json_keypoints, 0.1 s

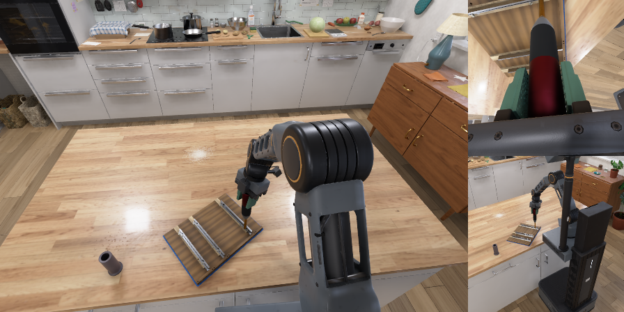R 476 88 208, -15 21 -97, -80 -61 0, 35. Base. Camera 22 161 829, 73 -5 -68, -7 -100 0
{"arm": {"points": [494.8, 62.8, 323.9, 498.2, 104.6, 208.2, 454.5, 71.3, 207.9]}, "base": [0.0, 0.0, 0.000]}

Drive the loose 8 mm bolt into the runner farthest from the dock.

{"arm": {"points": [494.9, 63.4, 321.0, 484.4, 94.3, 205.0, 468.3, 82.0, 205.0]}}
